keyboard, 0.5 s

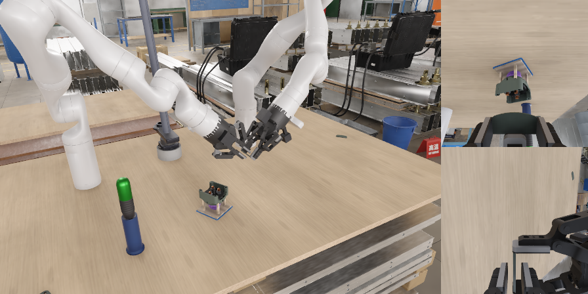R 49 427 872, 63 71 31, 63 -71 32, 15. L 80 432 888, -63 71 -32, 45 0 -89, 46. Camera 605, -1 43 90, 100 3 0

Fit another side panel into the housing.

R> x15 L> x10
